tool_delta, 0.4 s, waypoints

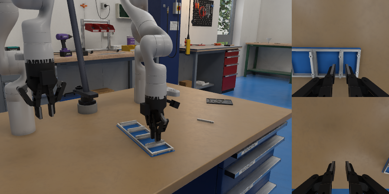R -291 222 672, 0 100 0, 74 0 67, 26. L 37 355 805, 1 100 0, 48 0 -88, 24. Camera 408, 0 26 96, 100 -1 0

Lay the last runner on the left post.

L530488478500500478500
